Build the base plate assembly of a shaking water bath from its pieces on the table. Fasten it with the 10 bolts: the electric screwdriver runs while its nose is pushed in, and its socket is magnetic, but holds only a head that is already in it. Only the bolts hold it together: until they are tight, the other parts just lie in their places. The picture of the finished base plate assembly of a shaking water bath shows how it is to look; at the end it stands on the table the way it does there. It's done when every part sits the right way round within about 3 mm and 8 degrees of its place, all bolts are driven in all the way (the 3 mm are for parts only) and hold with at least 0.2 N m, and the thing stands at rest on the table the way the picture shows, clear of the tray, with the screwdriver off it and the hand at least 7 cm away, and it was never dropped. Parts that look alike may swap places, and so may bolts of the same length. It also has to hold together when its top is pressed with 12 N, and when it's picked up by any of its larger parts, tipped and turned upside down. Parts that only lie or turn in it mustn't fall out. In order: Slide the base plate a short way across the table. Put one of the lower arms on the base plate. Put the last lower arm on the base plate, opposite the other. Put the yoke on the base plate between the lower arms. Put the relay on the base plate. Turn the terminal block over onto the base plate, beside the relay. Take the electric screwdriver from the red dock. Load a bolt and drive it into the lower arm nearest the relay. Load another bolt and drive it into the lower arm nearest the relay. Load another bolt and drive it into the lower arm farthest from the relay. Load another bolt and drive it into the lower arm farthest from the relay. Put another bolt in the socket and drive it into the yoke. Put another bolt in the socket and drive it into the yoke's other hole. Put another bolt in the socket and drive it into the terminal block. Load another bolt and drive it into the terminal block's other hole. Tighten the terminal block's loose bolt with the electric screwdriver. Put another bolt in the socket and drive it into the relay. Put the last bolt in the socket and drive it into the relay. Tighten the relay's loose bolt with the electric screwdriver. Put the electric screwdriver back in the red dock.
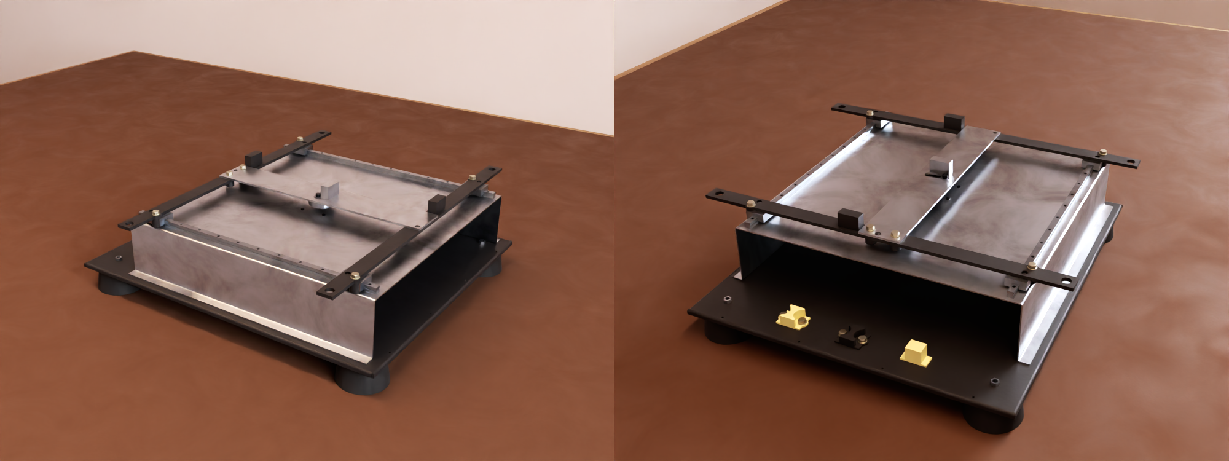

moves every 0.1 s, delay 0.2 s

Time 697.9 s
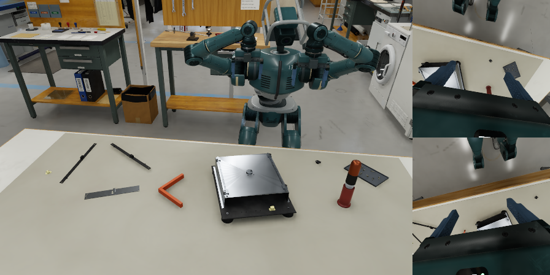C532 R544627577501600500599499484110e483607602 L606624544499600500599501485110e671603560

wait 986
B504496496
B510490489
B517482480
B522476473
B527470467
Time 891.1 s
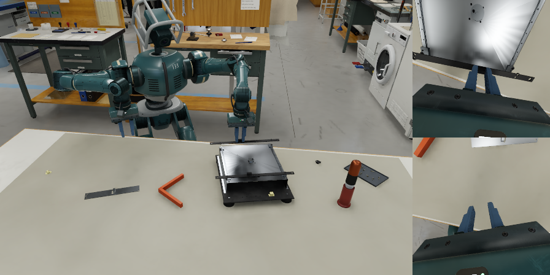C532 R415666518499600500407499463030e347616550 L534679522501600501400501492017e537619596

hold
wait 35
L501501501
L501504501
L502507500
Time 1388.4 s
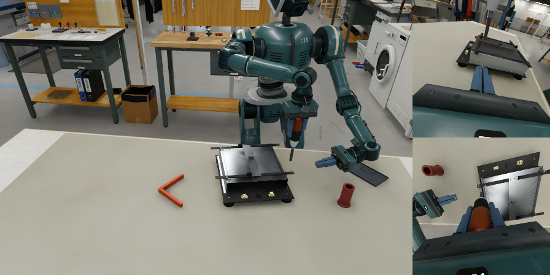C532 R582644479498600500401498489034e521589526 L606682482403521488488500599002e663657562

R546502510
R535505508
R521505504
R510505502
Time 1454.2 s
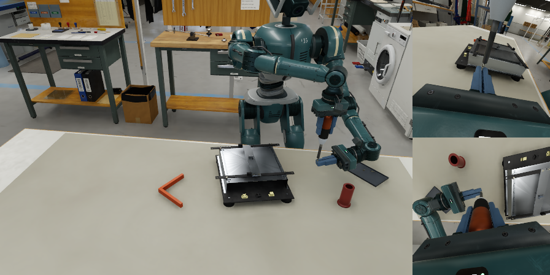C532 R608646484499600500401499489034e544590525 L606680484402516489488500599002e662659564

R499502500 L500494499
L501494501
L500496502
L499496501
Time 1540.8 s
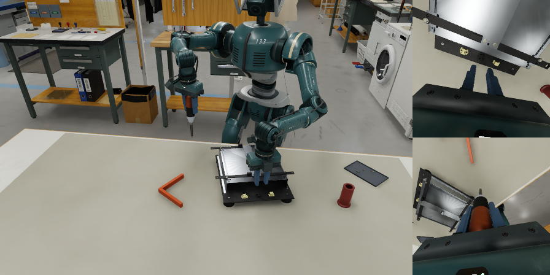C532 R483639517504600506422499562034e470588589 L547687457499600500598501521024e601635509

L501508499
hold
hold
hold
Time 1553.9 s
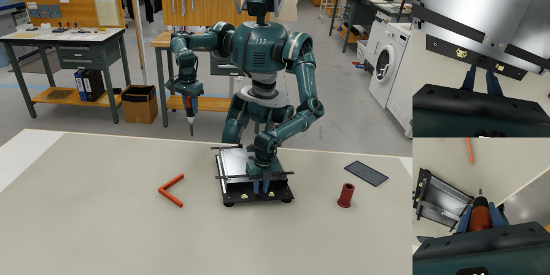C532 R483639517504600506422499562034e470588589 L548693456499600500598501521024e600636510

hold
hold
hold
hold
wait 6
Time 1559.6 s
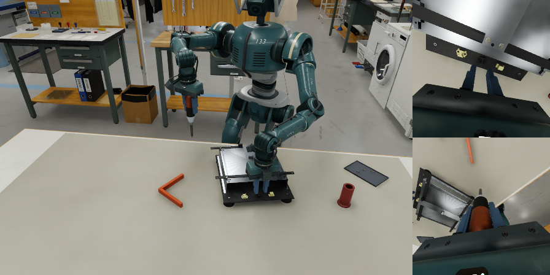C532 R483639517504600506422499562034e470588589 L548693456499600500598501521024e600636510

hold
hold
hold
hold
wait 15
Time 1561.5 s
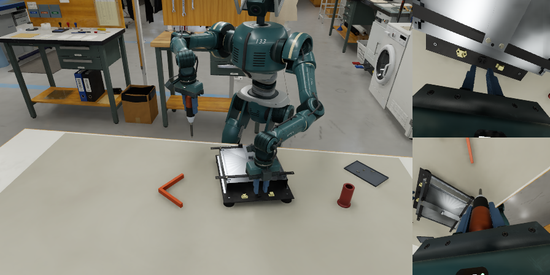C532 R483639517504600506422499562034e470588589 L548693456499600500598501521024e600636510

hold
hold
hold
hold
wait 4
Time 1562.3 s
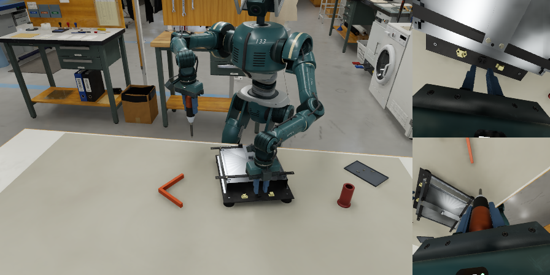C532 R483639517504600506422499562034e470588589 L548693456499600500598501521024e600636510

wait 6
L500501501
L500504501
L500507501
L500511501
L500512502
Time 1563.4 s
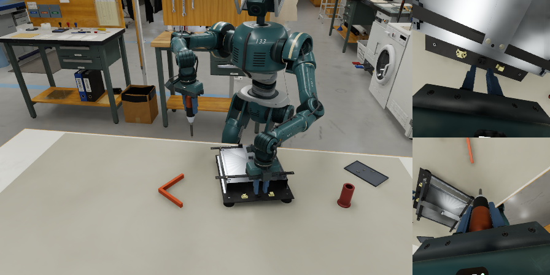C532 R483639517504600506422499562034e470588589 L548694457499600500598501521024e600637510

L500511501
L500509500
L500507500
L500504500
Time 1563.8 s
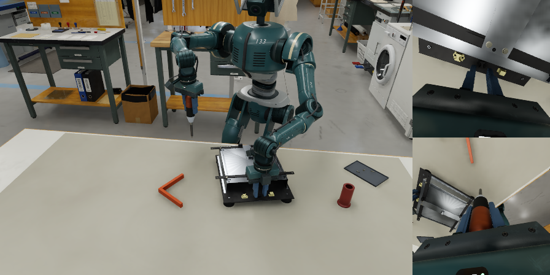C532 R483639517504600506422499562034e470588589 L548699457499600500598501521024e600638511

L500502500
hold
hold
L500499500500500500484
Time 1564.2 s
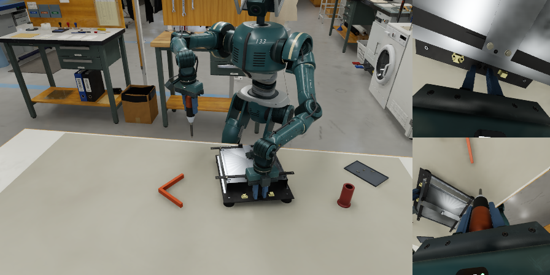C532 R483639517504600506422499562034e470588589 L547700457499600500598501521024e599639511

hold
hold
hold
hold
hold
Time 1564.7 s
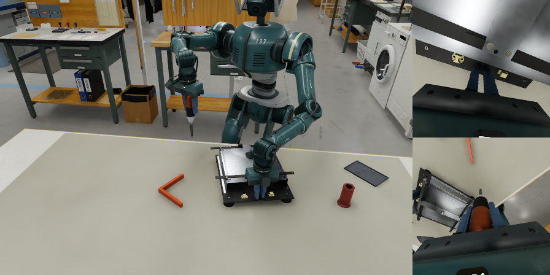C532 R483639517504600506422499562034e470588589 L547700457499600500598501521012e599639511

hold
hold
hold
hold
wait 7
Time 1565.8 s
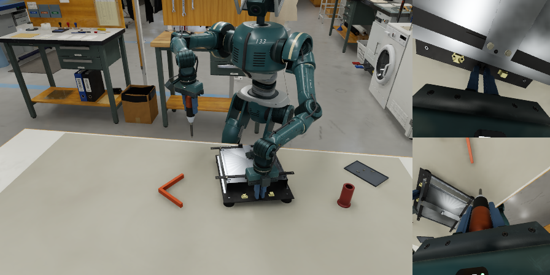C532 R483639517504600506422499562034e470588589 L547700457499600500598501521011e599639511

hold
hold
hold
hold
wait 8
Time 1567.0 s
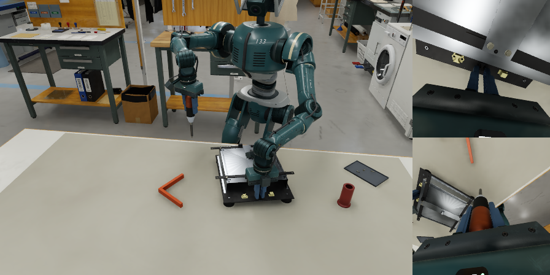C532 R483639517504600506422499562034e470588589 L547700457499600500598501521011e599639511

hold
hold
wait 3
L500499500500502500500
L500499500500505500500
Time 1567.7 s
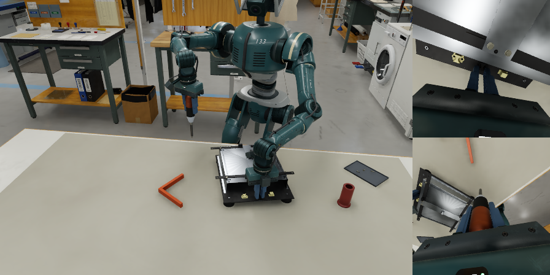C532 R483639517504600506422499562034e470588589 L547700457499600500598501521011e599639511

L499499500500508500500
L499500500500508500500
L499501500500506500500
L499501500500503500500
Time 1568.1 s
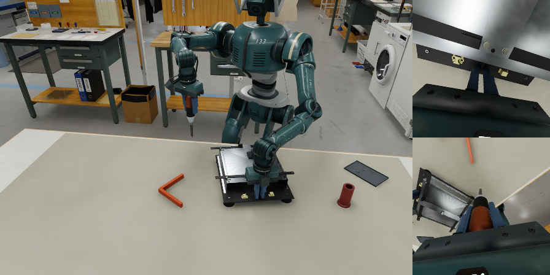C532 R483639517504600506422499562034e470588589 L547699457499600500599501513011e599638511

L499501500
hold
hold
hold
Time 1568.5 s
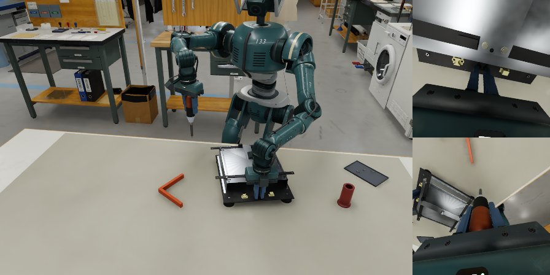C532 R483639517504600506422499562034e470588589 L547700457499600500600501509011e598638511

hold
hold
hold
hold
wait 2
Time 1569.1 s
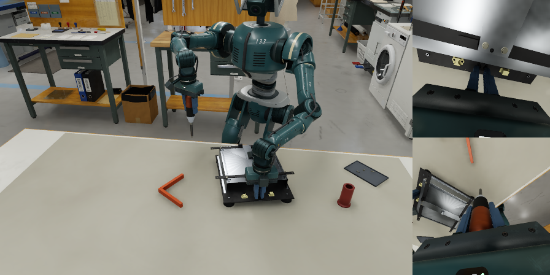C532 R483639517504600506422499562034e470588589 L547700457499600500600501509011e598638511

hold
hold
hold
hold
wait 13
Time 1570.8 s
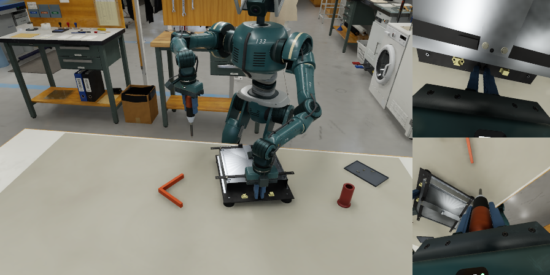C532 R483639517504600506422499562034e470588589 L547700457499600500600501509011e598638511

hold
hold
hold
hold
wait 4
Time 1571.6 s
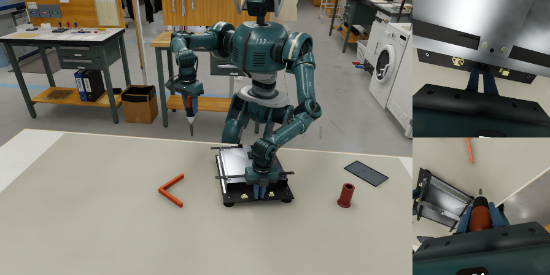C532 R483639517504600506422499562034e470588589 L547700457499600500600501509011e598638511

hold
hold
hold
hold
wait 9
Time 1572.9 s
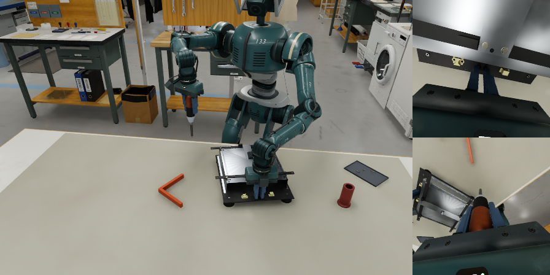C532 R483639517504600506422499562034e470588589 L547700457499600500600501509011e598638511

hold
hold
hold
hold
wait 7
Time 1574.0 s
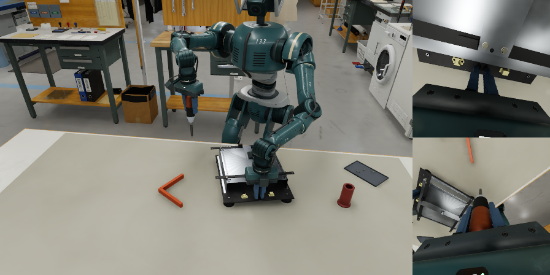C532 R483639517504600506422499562034e470588589 L547700457499600500600501509011e598638511

L500500500
hold
hold
hold
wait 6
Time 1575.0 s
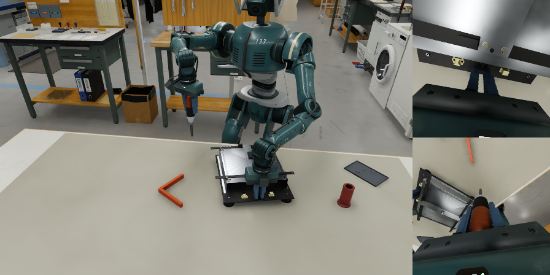C532 R483639517504600506422499562034e470588589 L547700457499600500600501509011e598638511

hold
hold
hold
hold
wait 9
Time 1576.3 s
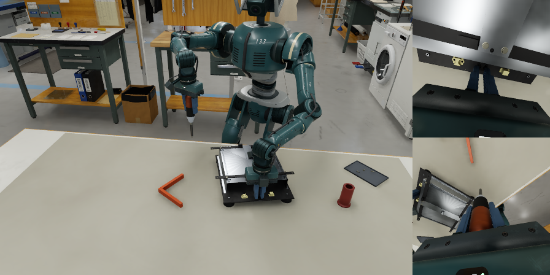C532 R483639517504600506422499562034e470588589 L547700457499600500600501509011e598638511

hold
hold
hold
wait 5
L500500499
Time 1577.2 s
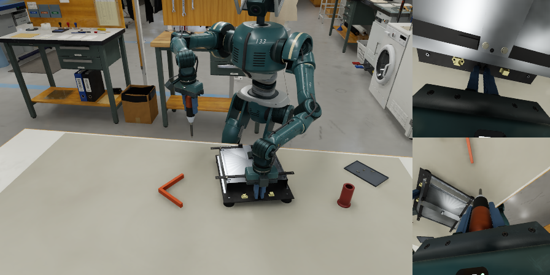C532 R483639517504600506422499562034e470588589 L547700457499600500600501509011e598638511

hold
L499501499
hold
hold
hold
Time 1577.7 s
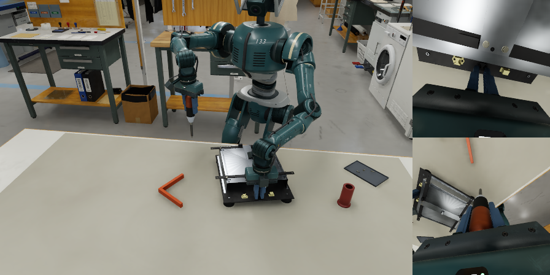C532 R483639517504600506422499562034e470588589 L547700457499600500600501509011e598638511

hold
hold
hold
hold
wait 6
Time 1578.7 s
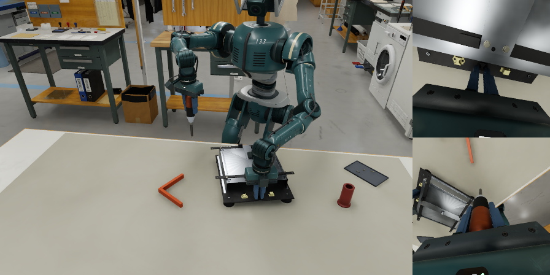C532 R483639517504600506422499562034e470588589 L547700457499600500600501509011e598638511

hold
hold
hold
hold
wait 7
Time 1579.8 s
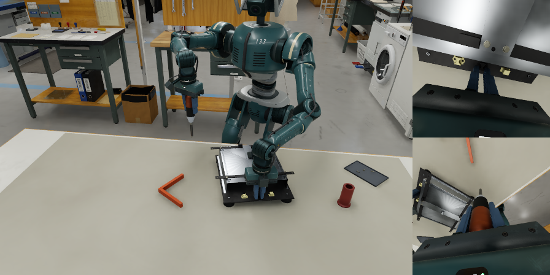C532 R483639517504600506422499562034e470588589 L547700457499600500600501509011e598638511

hold
L500501501
L500500501
L501501501
hold
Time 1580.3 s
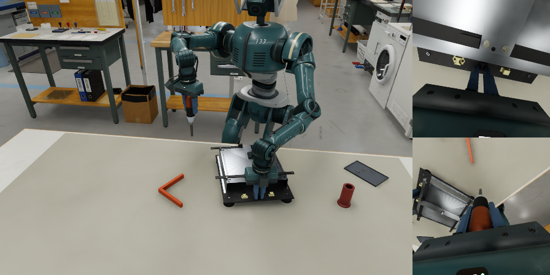C532 R483639517504600506422499562034e470588589 L547700457499600500600501509011e598638511

L501502501
hold
hold
hold
hold
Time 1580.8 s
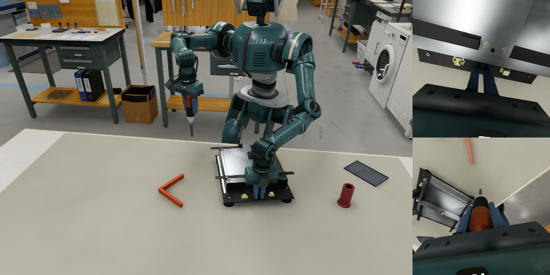C532 R483639517504600506422499562034e470588589 L547700457499600500600501509011e598638511

hold
hold
hold
hold
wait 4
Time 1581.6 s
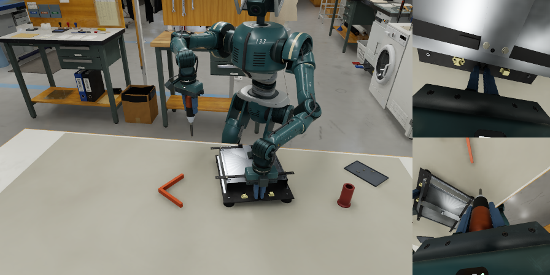C532 R483639517504600506422499562034e470588589 L547700457499600500600501509011e598638511

hold
hold
hold
hold
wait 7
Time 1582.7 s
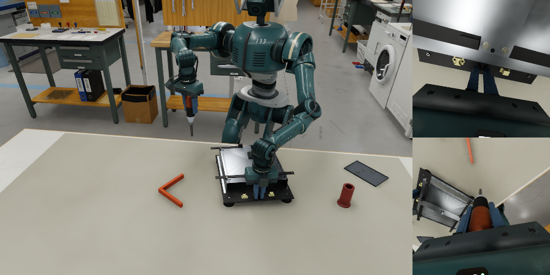C532 R483639517504600506422499562034e470588589 L547700457499600500600501509011e598638511

hold
hold
hold
hold
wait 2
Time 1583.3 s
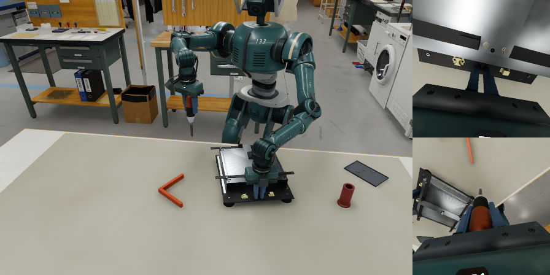C532 R483639517504600506422499562034e470588589 L547700457499600500600501509011e598638511

hold
hold
hold
hold
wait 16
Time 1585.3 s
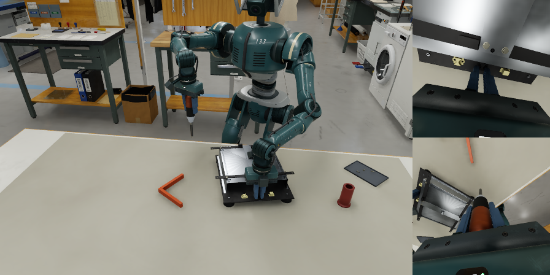C532 R483639517504600506422499562034e470588589 L547700457499600500600501509011e598638511

hold
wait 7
L501502500500499500515
L501502500500499500509
L500500500500500500500
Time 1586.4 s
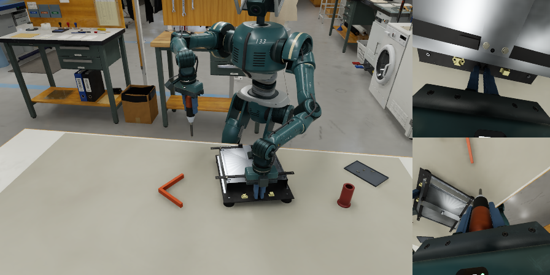C532 R483639517504600506422499562034e470588589 L547700457499600500600501509013e598638511

hold
hold
L500496500
L501492500
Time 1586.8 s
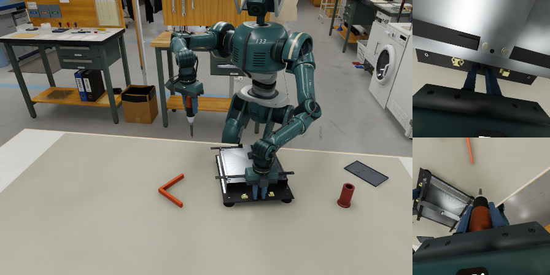C532 R483639517504600506422499562034e470588589 L547700457499600500600501510020e598638511

L501484499
L501479498
L500479498
L500484500
